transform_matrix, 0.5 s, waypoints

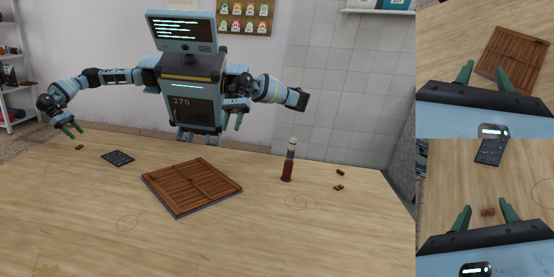R 434 -502 82, -5 68 -73, 100 7 0, 62. L 508 287 252, 66 -9 -74, -42 -87 -27, 50. Base. Camera 1498 411 646, -89 -19 -41, -23 97 4
right matrix: -0.054 0.997 -0.049 0.434 0.728 0.073 0.682 -0.502 0.684 0.001 -0.730 0.082; gripper: 0.062
left matrix: 0.620 -0.416 0.665 0.508 -0.488 -0.868 -0.089 0.287 0.614 -0.269 -0.742 0.252; gripper: 0.050
base: 0.000 0.000 0.000

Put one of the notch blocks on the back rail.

right matrix: -0.029 0.999 -0.025 0.433 0.711 0.038 0.702 -0.509 0.703 0.003 -0.712 0.063
left matrix: 0.661 -0.380 0.647 0.491 -0.494 -0.870 -0.006 0.339 0.565 -0.315 -0.763 0.282
